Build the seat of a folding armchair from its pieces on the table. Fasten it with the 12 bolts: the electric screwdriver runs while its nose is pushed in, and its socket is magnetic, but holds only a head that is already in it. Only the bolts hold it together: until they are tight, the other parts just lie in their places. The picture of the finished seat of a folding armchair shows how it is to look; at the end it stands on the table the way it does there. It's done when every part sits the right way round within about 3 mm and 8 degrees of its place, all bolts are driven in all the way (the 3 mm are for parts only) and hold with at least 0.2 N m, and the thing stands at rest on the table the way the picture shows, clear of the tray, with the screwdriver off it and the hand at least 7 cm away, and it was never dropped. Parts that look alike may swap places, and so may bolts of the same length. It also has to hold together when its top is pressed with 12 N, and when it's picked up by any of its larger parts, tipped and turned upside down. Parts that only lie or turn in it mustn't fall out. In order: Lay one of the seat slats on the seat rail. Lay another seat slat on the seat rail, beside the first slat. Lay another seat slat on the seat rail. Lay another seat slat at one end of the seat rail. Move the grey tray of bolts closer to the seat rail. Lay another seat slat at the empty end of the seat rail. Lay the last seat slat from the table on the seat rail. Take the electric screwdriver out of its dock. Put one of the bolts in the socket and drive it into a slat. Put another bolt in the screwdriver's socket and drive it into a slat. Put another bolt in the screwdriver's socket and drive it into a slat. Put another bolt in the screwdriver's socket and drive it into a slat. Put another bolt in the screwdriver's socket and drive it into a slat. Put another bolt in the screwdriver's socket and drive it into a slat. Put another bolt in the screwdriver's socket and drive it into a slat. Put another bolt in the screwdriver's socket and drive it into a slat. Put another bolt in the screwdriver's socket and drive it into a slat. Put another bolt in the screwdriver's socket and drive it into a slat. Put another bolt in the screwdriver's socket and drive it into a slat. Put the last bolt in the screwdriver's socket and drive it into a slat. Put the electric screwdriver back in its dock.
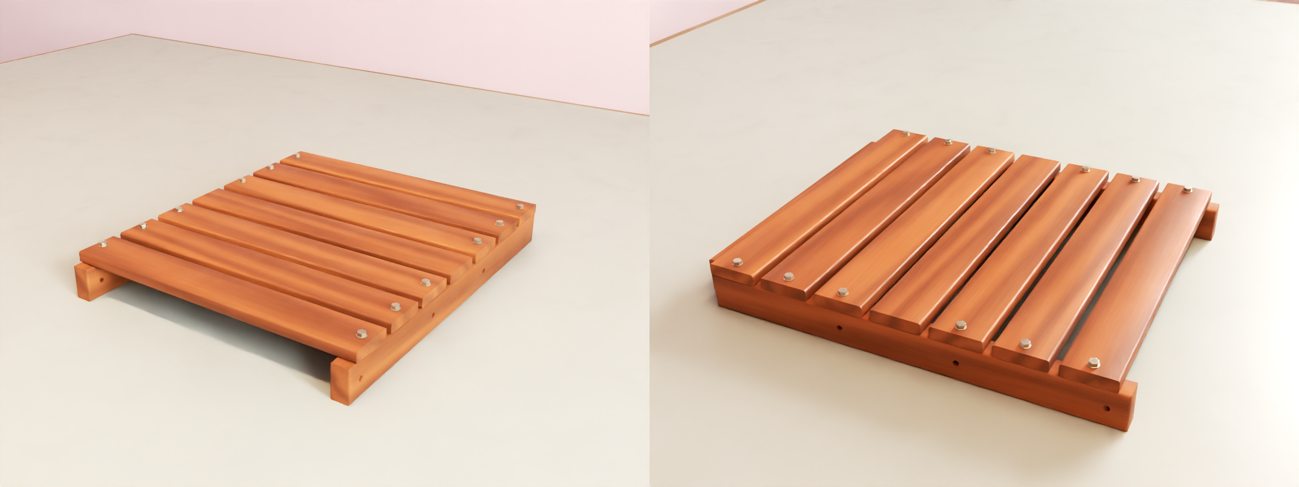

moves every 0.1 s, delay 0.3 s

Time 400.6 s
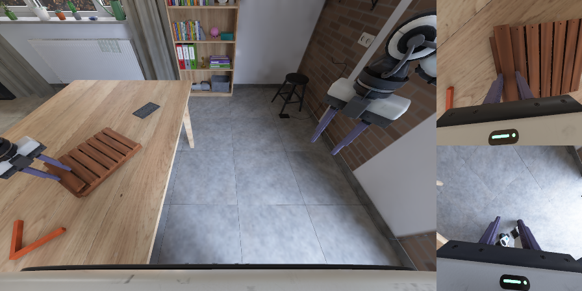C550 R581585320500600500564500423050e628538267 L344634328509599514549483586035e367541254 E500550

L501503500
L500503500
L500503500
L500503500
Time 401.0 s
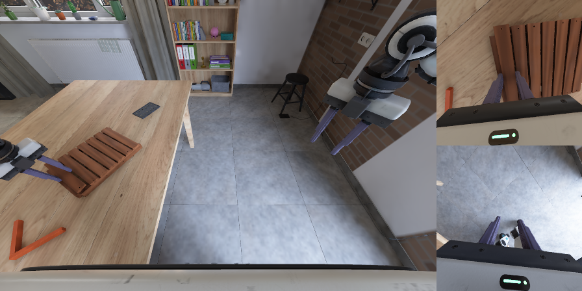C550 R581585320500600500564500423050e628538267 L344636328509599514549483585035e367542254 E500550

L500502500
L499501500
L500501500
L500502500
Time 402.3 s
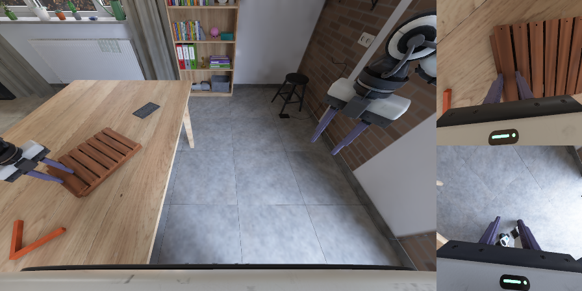C550 R581585320500600500564500423050e628538267 L344639328509599514549483586035e368543255 E500550

hold
L500500501
L501499501
L501499502
L501499501
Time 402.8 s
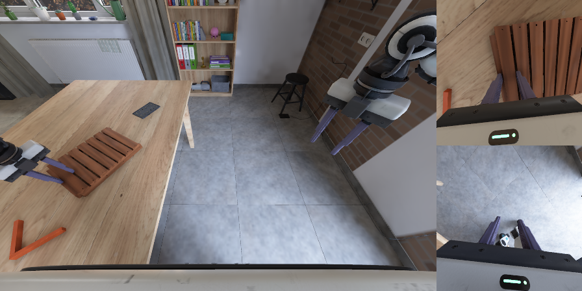C550 R581585320500600500564500423050e628538267 L344638328509599514549483586040e368543255 E500550

hold
L500499500
L500498500
L499498499
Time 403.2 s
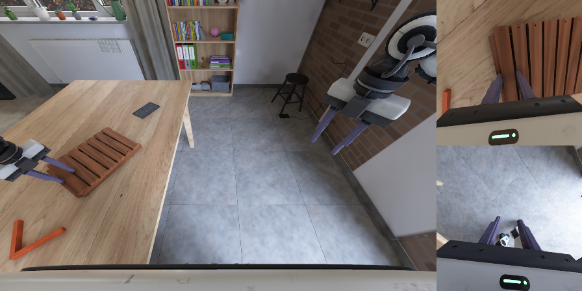C550 R581585320500600500564500423050e628538267 L345638328509599514549483586040e368542255 E500550

hold
hold
hold
hold
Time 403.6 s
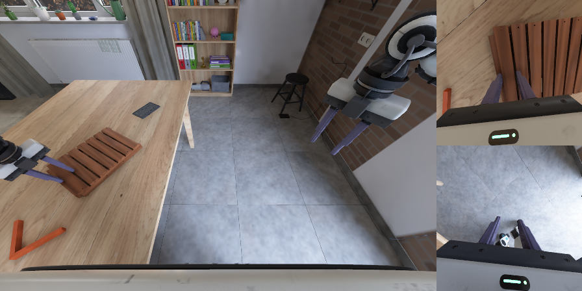C550 R581585320500600500564500423050e628538267 L345638328509599514549483586040e368542254 E500550

hold
L500498500
L500493499
L500487499498500501507
L503481498494500503500
L506479498490500505510e503489509
Re500502501 L506482498490500505500
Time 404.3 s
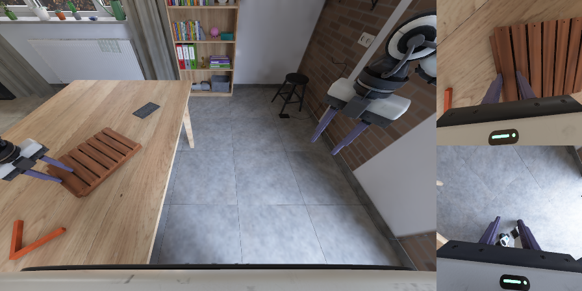C550 R581585320500600500564500423050e628538267 L345637328509599514549483586040e367542254 E500550

L503487499493500504500e503493509
Re500502501 L501494499
Le501496503
Re500503501 L500501499
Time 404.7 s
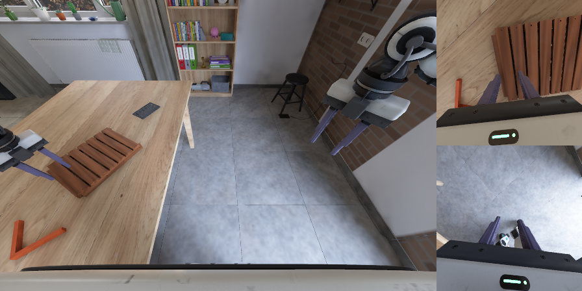C550 R581586320500600500564500423050e628539267 L346629327504600504550494587050e368539256 E500550

Le501498501
Re499503501
hold
hold
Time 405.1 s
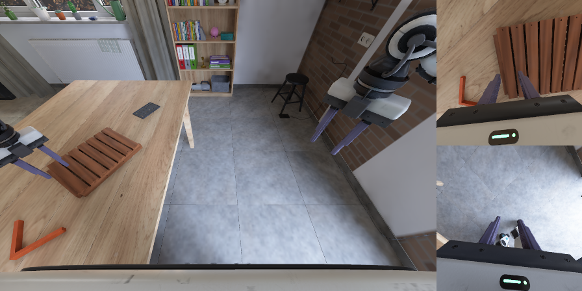C550 R581585320500600500564500423050e628538267 L347626327501600500550500587050e369538257 E500550

hold
hold
hold
hold
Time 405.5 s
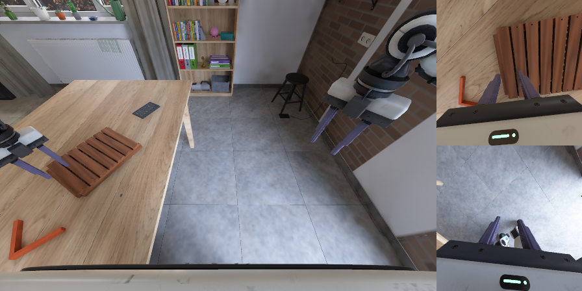C550 R581585320500600500564500423050e628538267 L347626327501600500550500587050e369538257 E500550

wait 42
L501496500
L502489500
L511483500
L524482499
L535482499
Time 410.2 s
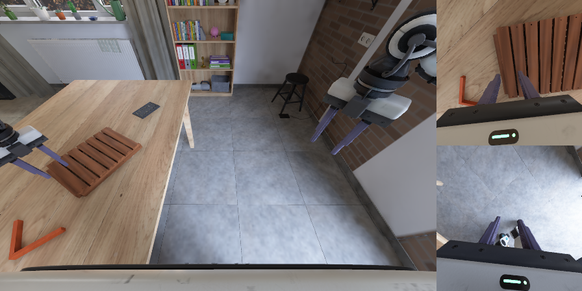C550 R581585320500600500564500423050e628538267 L347625327501600500550500587050e368537257 E500550

L541480499
L543479500499500500500e499492496
L542480500
L542480500
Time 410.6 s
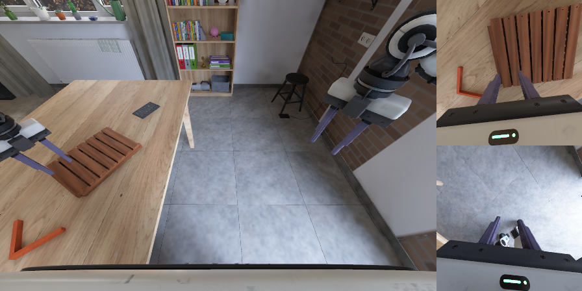C550 R581585320500600500564500423050e628538267 L359616326501600500550500587050e367535252 E500550

L543480499
L543479499
L542478499
L542479498e504490509
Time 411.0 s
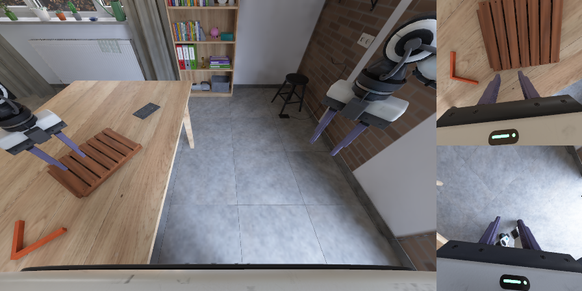C550 R581586320500600500564500423050e628539267 L378608326500600500550500587050e366534251 E500550

L542480497
L542480497
L543481499
L540482499e510487517
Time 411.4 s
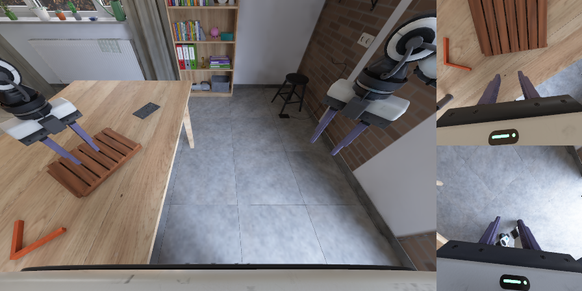C550 R581586320500600500564500423050e628538267 L397598325500600500550500587050e368530254 E500550

L536483499
L529485499
L523489499
L515493500
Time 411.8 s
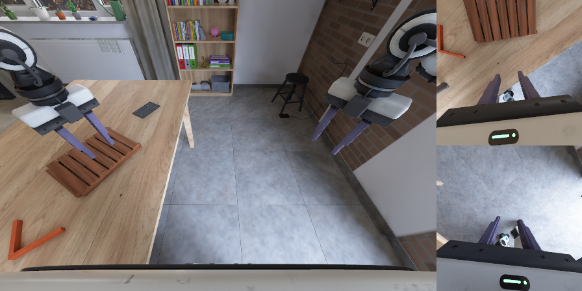C550 R581584320500600500564500423050e628538267 L415588324500600499550501587050e371524261 E500550

L507497500
hold
hold
hold
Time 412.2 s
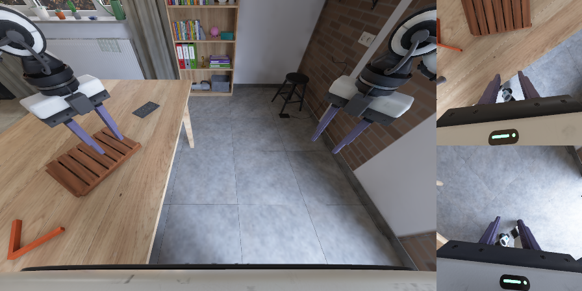C550 R581584320500600500564500423050e628538267 L423584323500600499550501587050e375520266 E500550

B501500500
B505500500
B510500500
B517500500
B523500500
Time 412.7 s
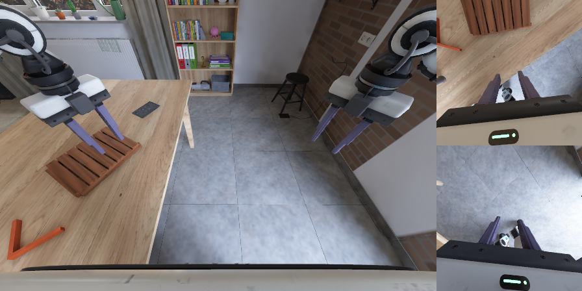C550 R581584320500600500564500423050e628538267 L424584323501600499550501587050e375520266 E500550

B529500500
B535500500
B540500500
B545500500
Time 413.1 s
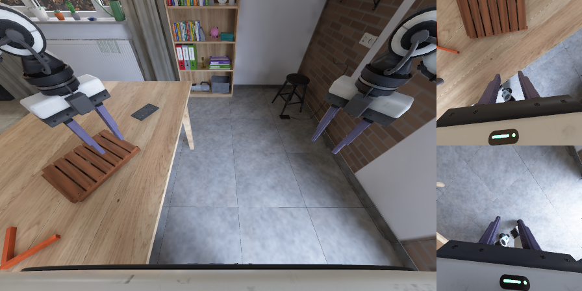C550 R581584320500600500564500423050e628538267 L424584323501600499550500587050e375520266 E500550

B550500500
B554500500
B558500500
B561500500
